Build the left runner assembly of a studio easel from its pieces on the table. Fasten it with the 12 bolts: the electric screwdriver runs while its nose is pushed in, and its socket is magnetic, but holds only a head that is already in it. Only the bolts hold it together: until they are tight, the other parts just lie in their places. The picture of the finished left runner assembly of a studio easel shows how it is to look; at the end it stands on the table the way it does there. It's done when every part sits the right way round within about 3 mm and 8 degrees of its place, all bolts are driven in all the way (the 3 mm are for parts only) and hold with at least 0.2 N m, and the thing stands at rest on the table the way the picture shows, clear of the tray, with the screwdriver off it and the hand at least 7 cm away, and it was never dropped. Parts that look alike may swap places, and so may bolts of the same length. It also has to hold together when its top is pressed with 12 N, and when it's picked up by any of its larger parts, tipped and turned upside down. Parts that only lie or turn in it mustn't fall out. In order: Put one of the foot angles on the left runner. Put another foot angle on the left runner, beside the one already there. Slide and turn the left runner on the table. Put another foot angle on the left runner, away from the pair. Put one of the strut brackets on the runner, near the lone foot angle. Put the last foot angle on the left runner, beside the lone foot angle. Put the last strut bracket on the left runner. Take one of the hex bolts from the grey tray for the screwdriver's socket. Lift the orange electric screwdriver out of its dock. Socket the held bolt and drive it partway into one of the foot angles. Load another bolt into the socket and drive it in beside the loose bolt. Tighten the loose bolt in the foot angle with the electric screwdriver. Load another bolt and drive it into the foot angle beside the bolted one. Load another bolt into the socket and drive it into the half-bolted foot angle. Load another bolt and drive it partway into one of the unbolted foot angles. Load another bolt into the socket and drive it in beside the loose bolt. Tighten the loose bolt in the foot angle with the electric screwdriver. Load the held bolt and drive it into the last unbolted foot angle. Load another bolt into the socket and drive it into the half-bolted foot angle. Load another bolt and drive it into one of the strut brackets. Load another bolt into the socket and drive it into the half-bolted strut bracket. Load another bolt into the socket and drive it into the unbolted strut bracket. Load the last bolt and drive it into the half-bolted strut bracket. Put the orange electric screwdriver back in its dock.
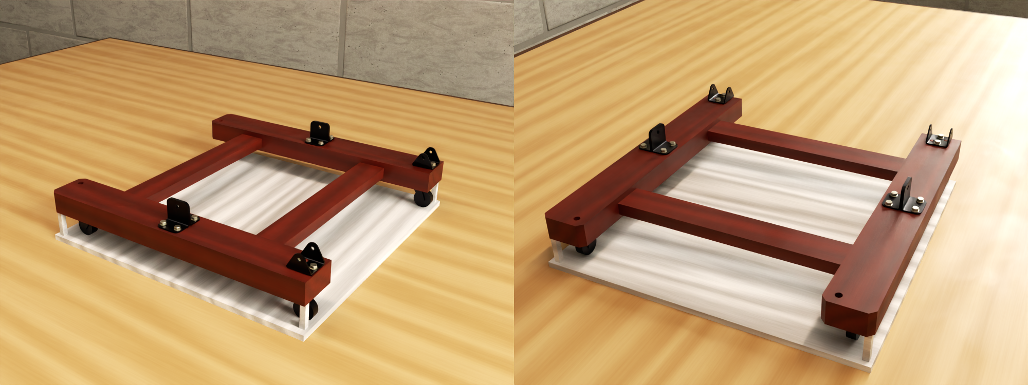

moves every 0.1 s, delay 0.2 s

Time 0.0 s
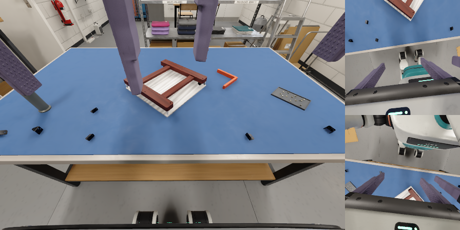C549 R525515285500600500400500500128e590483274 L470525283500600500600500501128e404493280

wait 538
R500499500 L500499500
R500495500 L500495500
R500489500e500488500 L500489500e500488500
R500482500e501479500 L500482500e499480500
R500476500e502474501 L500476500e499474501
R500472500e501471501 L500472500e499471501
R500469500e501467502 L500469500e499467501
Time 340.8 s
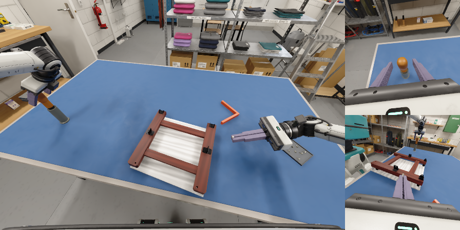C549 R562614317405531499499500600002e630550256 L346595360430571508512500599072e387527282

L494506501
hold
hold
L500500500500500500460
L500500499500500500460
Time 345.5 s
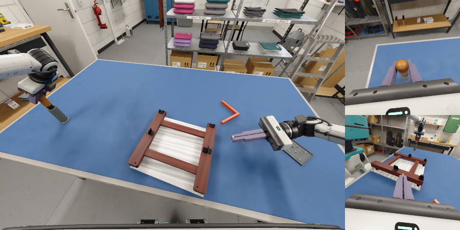C549 R562614317405531499499500600002e630550256 L342596360430571508512500599035e387528282

L500466500
L500465499
L502467499
L506470499500502501500
L515476499500505501500
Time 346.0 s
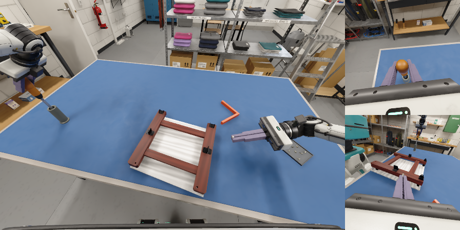C549 R562614317405531499499500600002e630550256 L342578360430571509512500599035e386521280

L524482497500508500500
L536488496500511500500
L545494494499513500500
L550497493499515500500
L552499493499516500500
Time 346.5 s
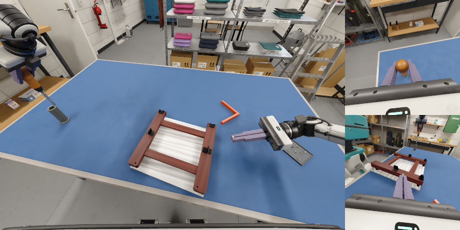C549 R562614317405531499499500600002e630550256 L355568358432570519526500596035e383515274

L552499493500517499500
L553499494500517499500
L553500493499516500500e501493498
L554500493499516500500
L555500493499517500500
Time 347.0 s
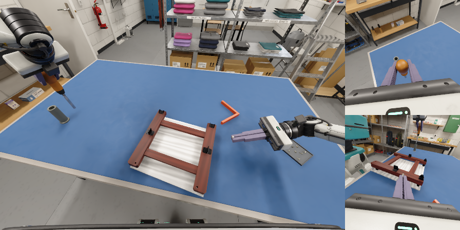C549 R562614317405531499499500600002e630550256 L383568354441570539555500584035e379513268

L554499493499517500500
L553499493499516499500
L554499493499516499500e509492508
L554499492500517500500
L555499492500517500500
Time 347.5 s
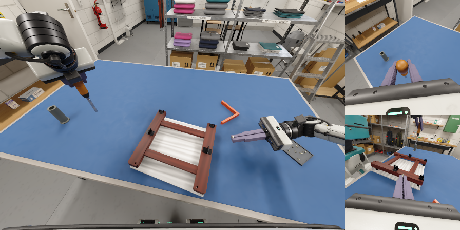C549 R562614317405531499499500600002e630550256 L412568350455571554578501563035e381510270

L554500492499517500500
L554499492499517500500e516491511
L554499491500517499500
L554499490500516499500
L554500490500516500500
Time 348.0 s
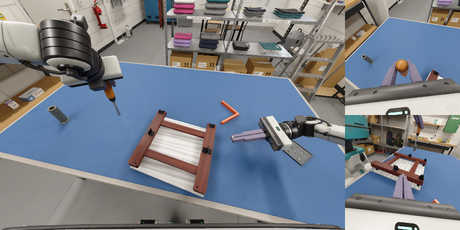C549 R562614317405531499499500600002e630550256 L442567346474571565594502535035e389506277

L554500491499517500500e523492514
L554499491499517500500
L554499490500517500500
L554500489500517500500
L555499490500517500500
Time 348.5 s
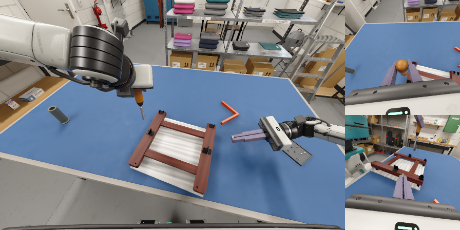C549 R562615317405531499499500600002e630550256 L472568341496572570600502504035e401502284

L555499489500517500500e526497510
L554499489500517499500
L554498489500517499500
L554498490500516500500
L553498489500516500500
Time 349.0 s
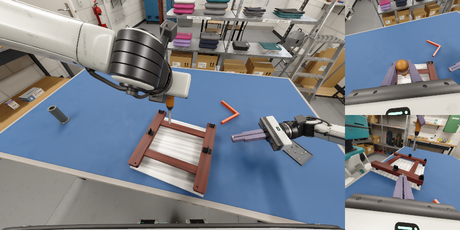C549 R562614317405531499499500600002e630550256 L501568335518572567596502473035e416501291

L554498488499517500500
L553499488499517500500e527502505
L553499488500517499500
L553499488501517499500
L553499488500517500500
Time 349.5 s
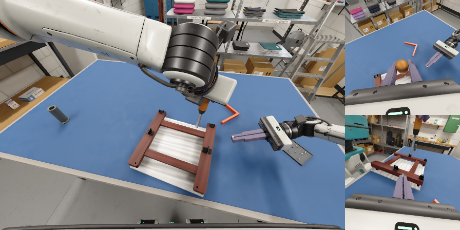C549 R562614317405531499499500600002e630550256 L531567329537573558583502444035e432502295

L551499488500516500500
L549500488500516499500
L542503489500514499500
L532506492500510499500
L521509495500507499500
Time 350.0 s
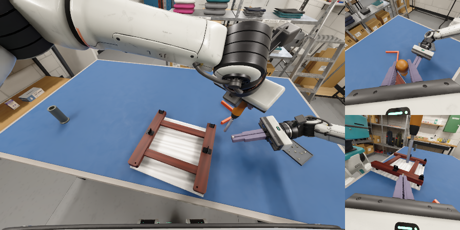C549 R562614317405531499499500600002e630550256 L559567323553573544562502422035e448507297

L510510498
L503508499500501500500
L500506500
hold
L499501500
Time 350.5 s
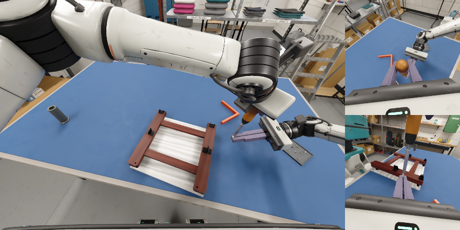C549 R562614317405531499499500600002e630550256 L567572321557572539555502416035e455512298

hold
hold
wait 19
L500501499
L499502498
L499502499
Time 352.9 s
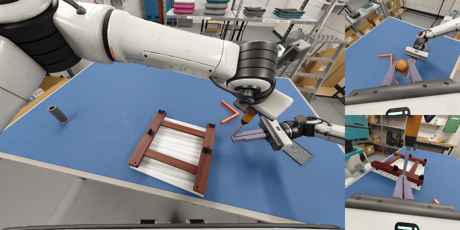C549 R562614317405531499499500600002e630550256 L567573321557572539555502417035e455512298

L499502500
L500502500
L500501500
L500500500
hold
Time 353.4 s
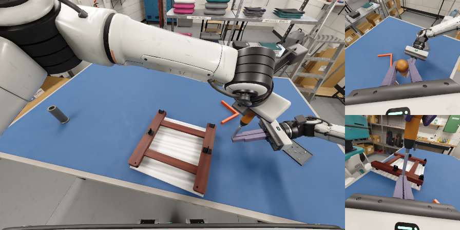C549 R562614317405531499499500600001e630550256 L567574320557573539555502417035e455513298

hold
hold
hold
hold
R500499500
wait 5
R500499500500500501500
hold
hold
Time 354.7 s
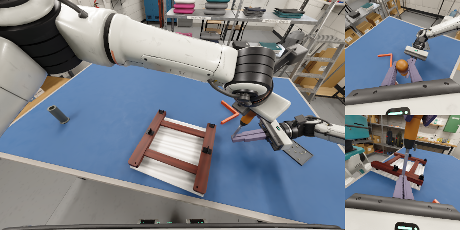C549 R562614317405531499499500600002e630550256 L567574320557572539555502417035e455513298

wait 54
R500500499500500500514
R500500499500500500507
hold
R500500500
hold
hold
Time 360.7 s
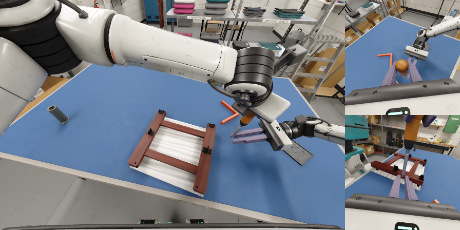C549 R562614317405531499499500600013e630550256 L567575320557573539555502417035e455513298

hold
R502499500 L500497499
R505498500 L500495499
R511498501500500497500 L495494498500501500500
R518499502500500494500 L490494496500503500500
R525502503501500488500 L480497492500505499500
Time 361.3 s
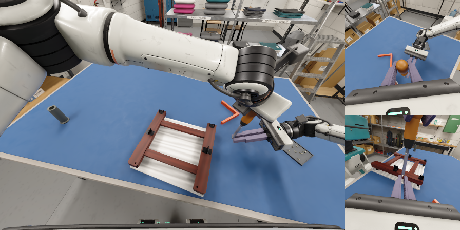C549 R563614317405531499499500600007e630550256 L567574320557572539555502417035e455512298

R532505504501500482500 L471500488499508499500
R537508505500500477500e505482493 L464506485499509499500
R540511505500500473500 L463511485499510499500e456504501
R541512505500500470500 L470515487500508499500
R543511506500500469500 L479515491500506500500
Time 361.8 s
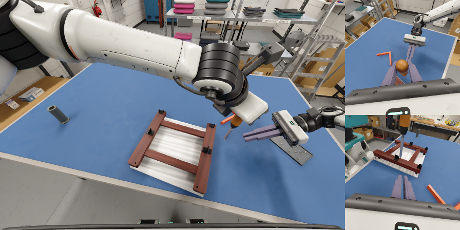C549 R578615319417555499499500600007e633543252 L555573315562572532545501411035e439512300

R544511507501500469500 L488515494
R545510507501500469500 L495514498500501500500
R545509506500499469500 L499511500
R545508506500499469500 L499507500
R545507505500500469500
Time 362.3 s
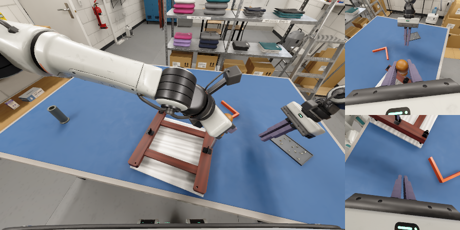C549 R601621322459591500499499600007e634537250 L544582311566571526537500407035e428517300

R545506504500500469500
R543505506500499471500e495495514
R540505506500499473500
R532508505500500478500 L500500500
R522512503500500484500
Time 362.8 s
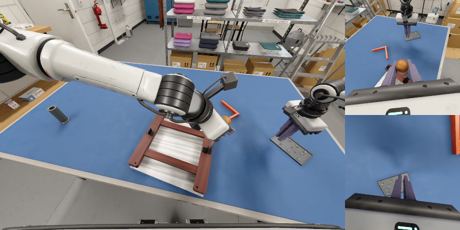C549 R626625325515599500498500600007e632535255 L544584311566571526537500407035e428519300

R513513501500500490500
R505512500
R502510499500500498500
R500507500
R499504500
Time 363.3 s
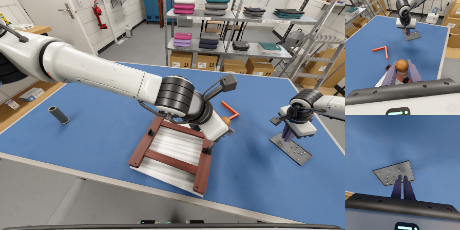C549 R637631327539592500499500600007e629537261 L544585311566571526537500407035e428519300

hold
hold
hold
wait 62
R501502500 L500500499
R501504501 L500501499
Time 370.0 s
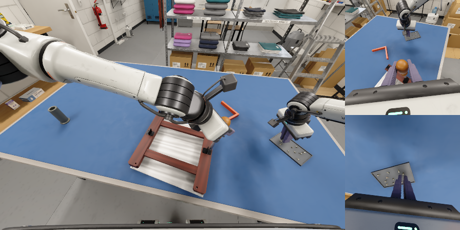C549 R637633327540592500499500600007e629538262 L544585311566571526537500407035e428519300

R501505501 L500502499
R501505500500500500492 L500502500
L500502500
R500501500
L499501499
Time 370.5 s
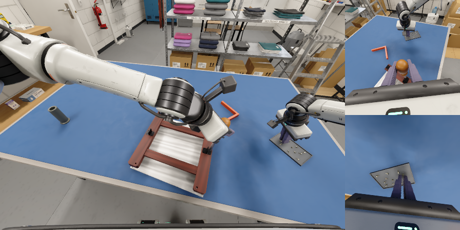C549 R637636327540592500499500600007e628539263 L544586311566571526537500407035e428520301

L499501499
hold
L500500500
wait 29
R500498500 L500501500
R499495500500500501500 L500503500
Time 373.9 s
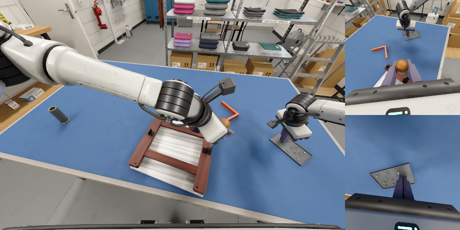C549 R637636327540592500499500600002e628539263 L544586311566571526537500407035e428520301

R494491499500500503500 L500505500
R488489498500500506500 L500507500
R477488497500500512500 L500506500
R465488496500500518500 L500506500
R454490494499500523500
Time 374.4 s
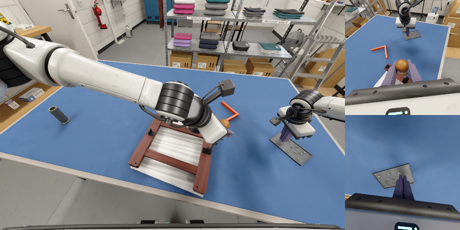C549 R633631327534594501498500600002e629538261 L544587311566571526537500407035e428521301

R446491493499500527500
R443491493499500529500
R442490493499501530500
R441489493499501531500
R441488493500500531500e503502493
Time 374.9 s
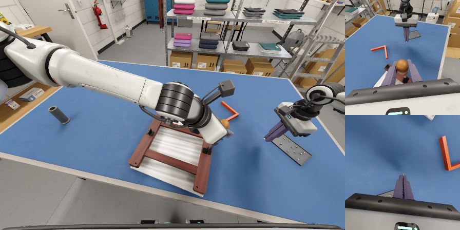C549 R606626323488599500499500600002e633537254 L544587311566571526537500407035e428521301

R442487492500500530500
R444486493499501529500
R450487493499500527500 L500502501499499500500
R458489494500500523500 L500498501499497500500
R470492496500501517500 L500495500
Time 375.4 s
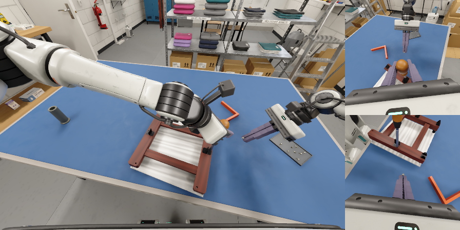C549 R575618319438579499499500600002e634539251 L544587311566571526537500407035e428521301

R481495498500501510500 L500494500
R491497499500500505500 L500487500
L499482500
L499485500
L500490500
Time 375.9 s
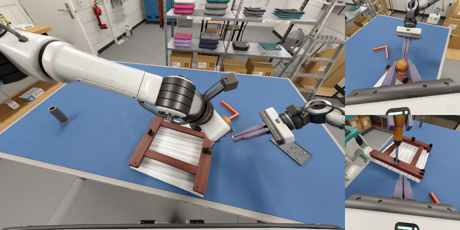C549 R563615317422563500500500600002e633542251 L544583311565571527539500408035e428519301

L500495500
hold
L500499500
hold
hold
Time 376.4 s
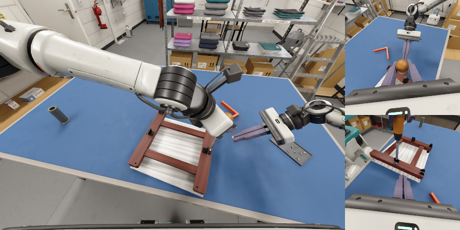C549 R563615317422563500500500600002e633542251 L544580311565571527539500408035e428516300

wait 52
L500499500
R500500499500498500500 L500497500
R499500499500496500500 L502495501
R499500500500494500500 L506493502
R500500501500492500500 L512490504
R500500501500490500500e493500519 L521486508500501500500
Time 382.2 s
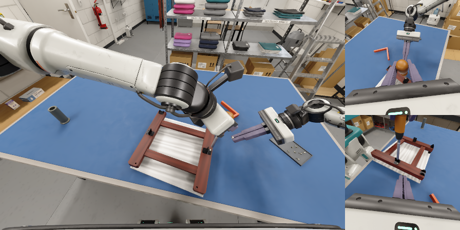C549 R563615317423563496496500600002e633542252 L545578312565571527539500408035e428516300

R500500501500489500500 L529484511
R500500501499490500500 L533485513500502499500
R500500500499492500500 L533487513
R500501499500495500500 L526494511500501499500
R500500499500497500500 L518500508
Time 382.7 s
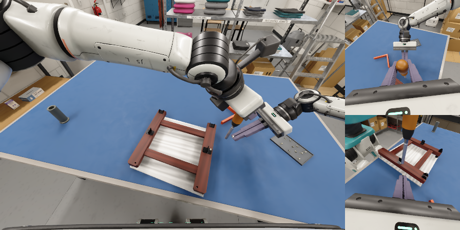C549 R563614317424563482478501597002e629542261 L559570317566571525537499407035e439513300

R500500500 L509505504
L503507502
L501506500
L500503500
hold
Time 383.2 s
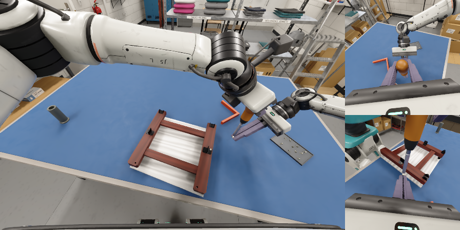C549 R563614317425563479474501597002e628542263 L566572320566571525536499407035e447515300

L499500500
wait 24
L500500500
L501501500
L501502500
L501502500
L500502500
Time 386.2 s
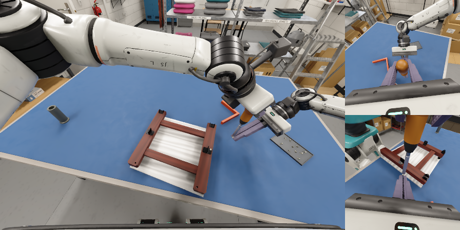C549 R563614317425563479474501597002e628542263 L566573320566571525536499407035e447516300

L500502500
L500502499
hold
hold
R500499500
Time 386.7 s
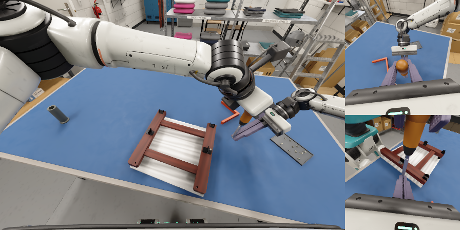C549 R563614317425563479474501597002e628542263 L566574320566571525537499407035e448517300

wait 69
R500499500500500500514
R500500500500500500507
hold
hold
hold
R501499500 L500498500
